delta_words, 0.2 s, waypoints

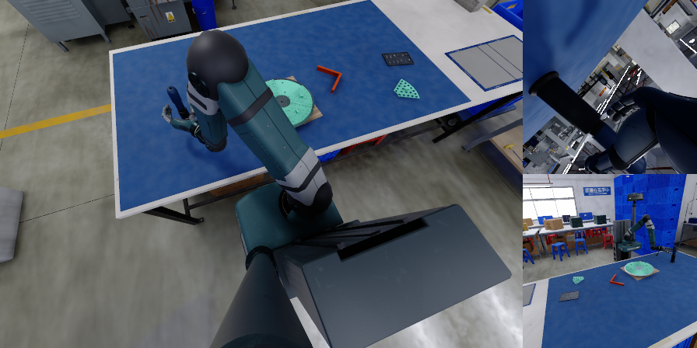R -326 554 503, -27 0 96, -96 0 -27, 72, tips 15 4 124, 21 90 126, 4 90 125. Base. Camera 676, 0 93 36, 100 0 0

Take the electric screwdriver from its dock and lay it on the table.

R left 1 away 5 tipaway 0 open 1t500500500i500500500m500500500 B499500500
